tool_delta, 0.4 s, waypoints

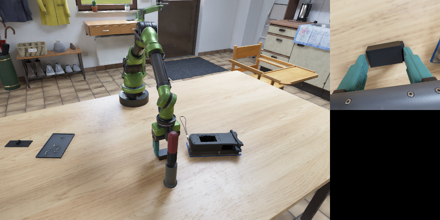R 17 549 614, 1 100 1, 92 -1 39, 65. Camera 584, 2 52 86, 100 -3 0

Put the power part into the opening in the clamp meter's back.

R500500505500500500460
